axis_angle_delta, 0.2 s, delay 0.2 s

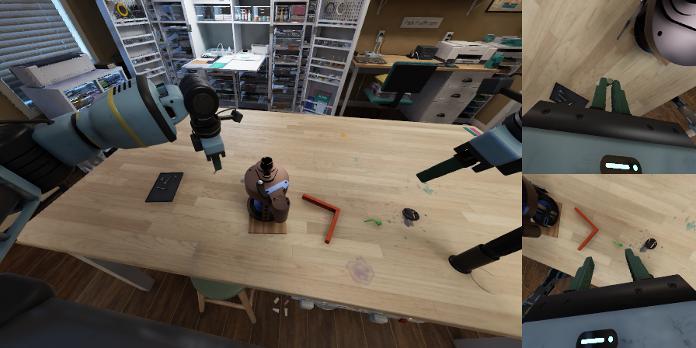R 520 -295 272, 30 21 -93, 57 -82 0, 56. L 573 212 169, 9 3 -100, -84 -54 -9, 11. Base. Head 10 45. Camera 207 14 518, 70 12 -70, 17 -99 0

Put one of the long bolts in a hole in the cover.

right position: 0.0 0.0 0.0
left position: 0.8 -8.3 4.5; rotation: -0.91 -0.36 0.22 19.0; gripper: 0.1
